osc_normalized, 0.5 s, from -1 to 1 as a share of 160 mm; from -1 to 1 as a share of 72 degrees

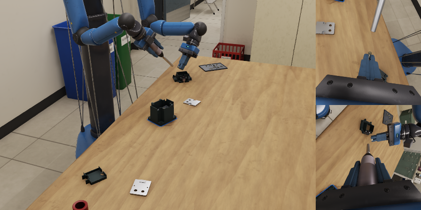R 457 35 232, 9 68 -72, 0 73 69, 37. L 441 202 106, 4 -61 -79, -100 -9 2, 3. Base. Camera 1672 -908 737, -70 54 -46, 62 79 -2

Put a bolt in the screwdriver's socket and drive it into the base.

[-0.003, 0.044, -0.046, 0.000, 0.000, 0.000, 0.43, 0.042, -0.135, 0.008, -0.032, -0.023, -0.065, 0.89, 0.000, 0.000, 0.000]
